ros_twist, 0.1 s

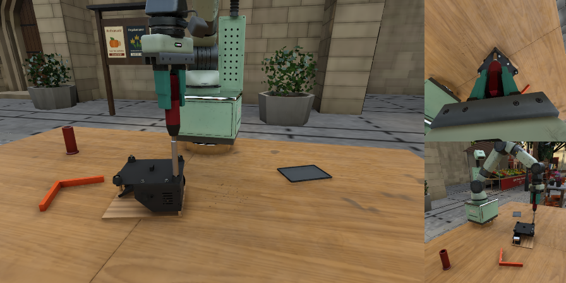R 491 41 280, -1 0 -100, 92 -38 -1, 30. Camera 934 229 353, -92 -21 -32, -22 97 0

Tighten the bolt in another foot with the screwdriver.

twist: {linear: {x: -0.001, y: -0.008, z: 0.000}, angular: {x: 0.00, y: 0.00, z: 0.00}}
gripper: {position: 0.000}
